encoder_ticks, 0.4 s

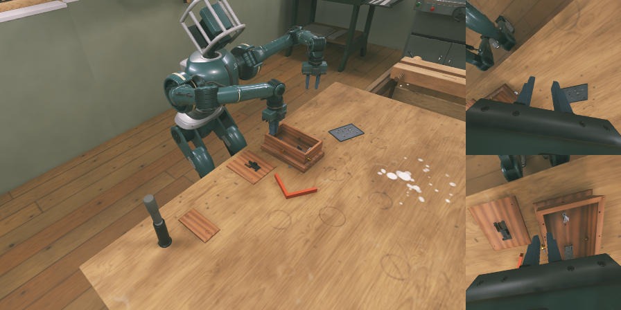R joints 113 16 -106 98 -70 79 -101, 419 -16 127, 1 0 -100, 3 100 0, 15. L joints 127 70 -109 112 -72 100 -8, 386 331 193, 0 -1 -100, 76 65 0, 34. Torso joints 257. Base. Camera 1055 -896 905, -55 53 -65, 72 69 -5
3333,2235,847,3165,1255,2948,896,15,3496,2844,804,3325,1225,3184,1962,34,257,0,0,2048

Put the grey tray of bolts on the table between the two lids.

3333,2236,847,3165,1255,2948,895,15,3435,2797,799,3249,1195,3138,1806,59,257,0,0,2048
